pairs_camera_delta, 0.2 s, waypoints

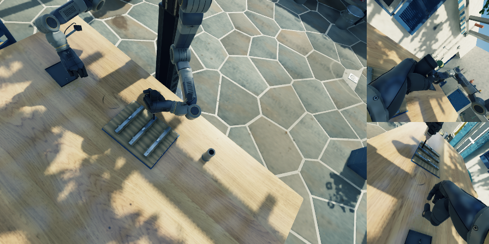R -500 -238 928, -16 42 89, 66 72 -22, 2, tips 18 35 107, 19 59 108, 6 44 74, -10 40 66, -21 39 60. L -171 -138 832, -69 -70 17, 66 -52 54, 0, tips 36 -63 103, 20 -35 72, 6 -34 71, -9 -29 67, -21 -29 66. Base. Camera 907, 17 -42 -89

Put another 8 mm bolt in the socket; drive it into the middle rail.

R: position x=+0 y=+1 z=+0 rotation rx=+0.1 ry=+0.0 rz=+0.0 grip=-1 thumb thumb_x=+0 thumb_y=+0 thumb_z=+0 index index_x=+0 index_y=+0 index_z=+0 middle middle_x=+0 middle_y=+0 middle_z=+0 ring ring_x=+0 ring_y=+0 ring_z=+0 little little_x=+0 little_y=+0 little_z=-1 | L: position x=+0 y=+2 z=+1 rotation rx=+2.2 ry=-0.7 rz=+0.6 thumb thumb_x=-2 thumb_y=-4 thumb_z=-2 index index_x=+2 index_y=-9 index_z=-14 middle middle_x=+0 middle_y=-9 middle_z=-13 ring ring_x=-1 ring_y=-11 ring_z=-15 little little_x=-2 little_y=-12 little_z=-20 | base forward=+0 left=+0 turn_left=+0.0
